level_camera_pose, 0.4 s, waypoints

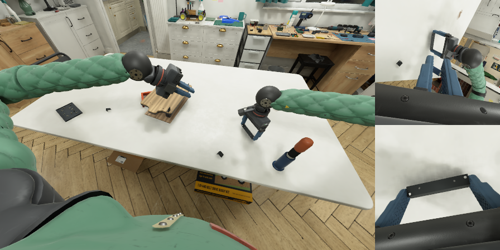R 316 546 430, -1 100 0, -31 0 95, 97. L 8 326 447, 79 59 16, 58 -81 11, 15. Camera 576, 0 76 65, 100 0 0
R579636358499600500469500595097 L502582362579559516558419511015

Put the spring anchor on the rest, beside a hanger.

R573628358485599495500505600087
